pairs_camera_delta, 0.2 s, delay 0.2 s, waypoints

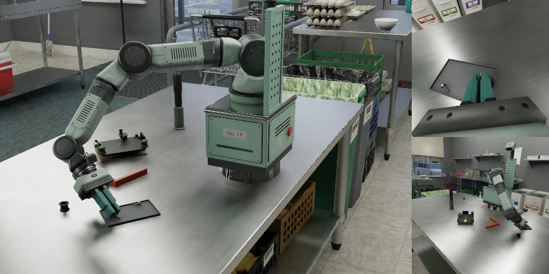R -255 202 1453, 62 74 -28, -65 28 -71, 9. Camera 713, -2 -94 -35

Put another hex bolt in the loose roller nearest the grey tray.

position x=+0 y=-9 z=-3 rotation rx=+0.8 ry=-0.2 rz=+0.6 grip=-2
